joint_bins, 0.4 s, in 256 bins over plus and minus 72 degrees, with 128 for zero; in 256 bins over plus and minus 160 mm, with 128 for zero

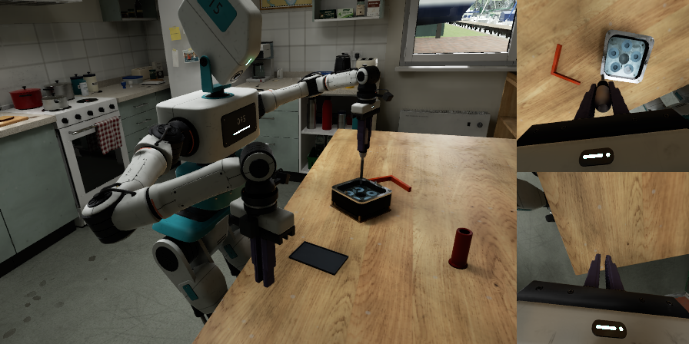R joints 65 69 -49 106 -94 109 -43, 419 -391 162, 1 0 -100, 97 -25 1, 12. L joints 104 66 -89 99 98 -102 19, 447 368 209, 1 0 -100, -26 -97 0, 29. Torso joints 299. Base. Camera 707 -909 650, -45 80 -39, 88 47 -5

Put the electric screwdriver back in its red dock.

128 128 128 128 128 128 128 24 132 127 128 126 130 124 128 0 128 128 128 128
